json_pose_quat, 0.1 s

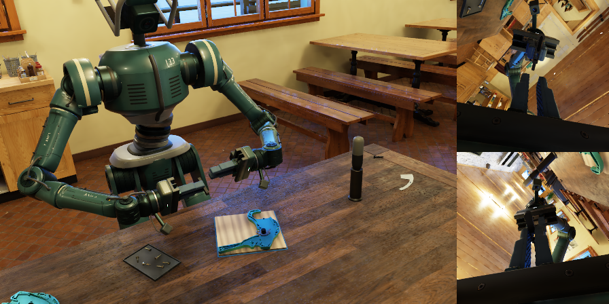R 420 -12 197, 2 100 2, -49 2 -87, 8. L 395 50 213, -1 -100 0, 50 -1 86, 13. Base. Camera 1375 -409 740, -81 43 -39, 49 87 -7
{"right": {"position": [0.420, -0.012, 0.197], "rotation": [0.691, -0.676, 0.187, 0.175], "gripper": 0.008}, "left": {"position": [0.395, 0.050, 0.213], "rotation": [0.681, 0.685, 0.182, -0.186], "gripper": 0.013}, "base": [0.000, 0.000, 0.000]}

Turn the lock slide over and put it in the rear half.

{"right": {"gripper": 0.000}, "base": [0.000, 0.007, 0.000]}
